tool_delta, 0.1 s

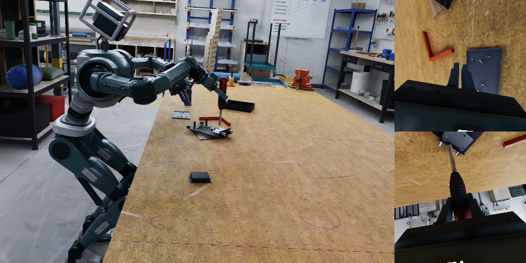R 136 310 1544, 77 61 15, -19 -1 98, 34. L -28 431 1888, 49 82 -31, -80 56 23, 8. Base. Camera 511, 2 30 95, 100 -6 0

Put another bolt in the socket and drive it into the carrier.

R486523476500500500467 L477522498479475528510 B500500500
